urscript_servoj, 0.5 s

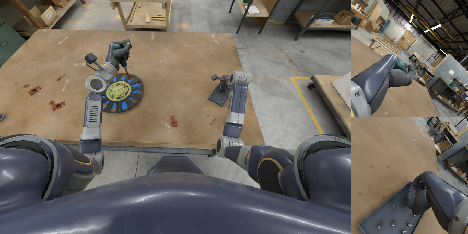R joints 9 26 2 82 -1 -71 0, 586 -287 758, 1 0 -100, 98 -19 1, 0, tips 18 41 105, 19 54 107, 7 45 64, -10 43 57, -22 42 51. L joints 60 29 -56 99 75 -27 32, 600 183 1025, 51 -86 -6, -85 -48 -24, 0, tips 35 -66 101, 20 -41 66, 5 -39 66, -9 -33 62, -22 -32 59. Torso joints 511. Base. Head 0 64. Camera 96 1 1351, 44 0 -90, 0 -100 0
servoj([0.1500, 0.4620, 0.0430, 1.4227, -0.0181, -1.2317, 0.0011]) # right
rq_move(255) # right
set_thumb([0.018, 0.041, 0.105]) # right
set_index([0.019, 0.054, 0.107]) # right
set_middle([0.007, 0.045, 0.064]) # right
set_ring([-0.010, 0.043, 0.057]) # right
set_little([-0.022, 0.042, 0.051]) # right
servoj([1.0396, 0.4980, -0.9726, 1.7222, 1.3175, -0.4663, 0.5577]) # left
rq_move(255) # left
set_thumb([0.035, -0.066, 0.101]) # left
set_index([0.020, -0.041, 0.066]) # left
set_middle([0.005, -0.039, 0.066]) # left
set_ring([-0.009, -0.033, 0.062]) # left
set_little([-0.022, -0.032, 0.059]) # left
set_torso([0.511])
set_base([0.000, 0.000, 0.0000])
set_head([0.0008, 1.1113])

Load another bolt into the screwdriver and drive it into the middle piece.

servoj([0.1505, 0.4903, 0.0429, 1.4614, -0.0194, -1.2990, -0.0010]) # right
set_thumb([0.020, 0.054, 0.097]) # right
set_index([0.022, 0.041, 0.099]) # right
set_middle([0.007, 0.045, 0.063]) # right
set_ring([-0.010, 0.043, 0.056]) # right
set_little([-0.021, 0.041, 0.051]) # right
servoj([1.0405, 0.5006, -0.9726, 1.7250, 1.3071, -0.4708, 0.5663]) # left
set_thumb([0.034, -0.067, 0.101]) # left
set_index([0.020, -0.046, 0.054]) # left
set_middle([0.004, -0.044, 0.055]) # left
set_ring([-0.011, -0.041, 0.055]) # left
set_little([-0.022, -0.042, 0.049]) # left
set_base([0.000, 0.000, -0.0001])
set_head([-0.0015, 1.1104])
